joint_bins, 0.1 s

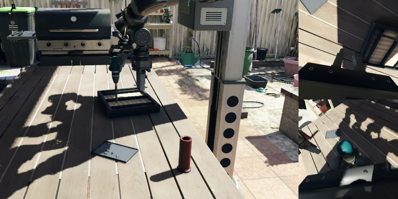R joints 64 10 -92 102 -30 -38 -95, 474 151 228, 33 69 -64, 90 -43 0, 36. L joints 85 44 -113 129 -71 -19 7, 368 281 181, 0 0 -100, 25 -97 0, 28. Torso joints 856. Base. Camera 453 1439 543, -10 -93 -34, -99 10 2

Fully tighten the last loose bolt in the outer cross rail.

127 128 128 126 130 129 127 1 128 128 128 128 128 128 128 66 128 128 128 128
